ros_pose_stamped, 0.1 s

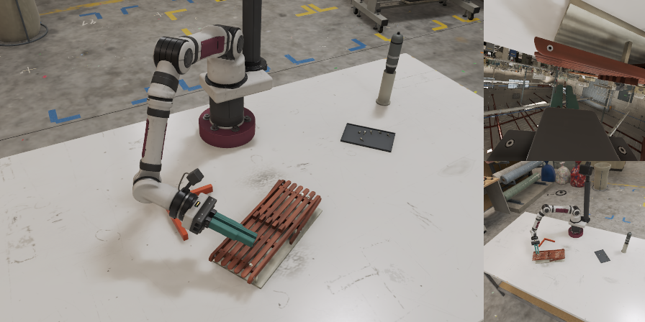R 486 -176 94, 72 64 -26, -68 73 -10, 6. Camera 1057 -483 827, -69 35 -63, 45 89 0
pose: {position: {x: 0.4856, y: -0.1763, z: 0.0944}, orientation: {x: -0.318, y: 0.729, z: 0.185, w: 0.577}}
gripper: {position: 0.0060}

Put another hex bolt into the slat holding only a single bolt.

pose: {position: {x: 0.4951, y: -0.1961, z: 0.0853}, orientation: {x: -0.259, y: 0.741, z: 0.172, w: 0.596}}
gripper: {position: 0.0000}
